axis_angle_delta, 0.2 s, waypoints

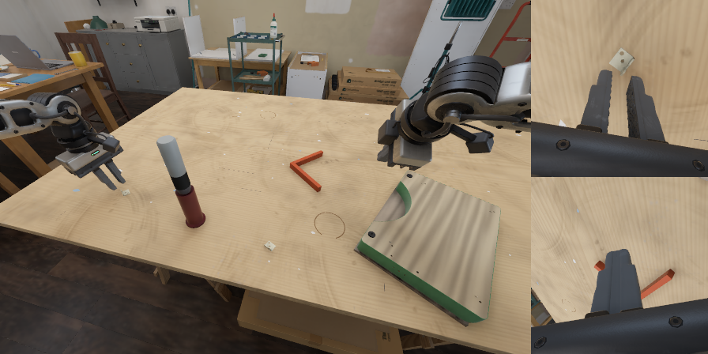R 508 -230 151, 53 -6 -85, -83 16 -53, 0. L 497 437 39, 5 -6 -100, -92 40 -7, 16. Base. Head 4 42. Camera 123 6 419, 74 5 -67, 7 -100 0

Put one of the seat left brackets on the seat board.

right position: 0.0 0.0 0.0; rotation: 0.03 0.06 1.00 0.4
left position: 0.0 0.1 0.0; rotation: 0.17 0.08 -0.98 16.0
base: 0.0 0.0 0.0
head: -0.1 0.0
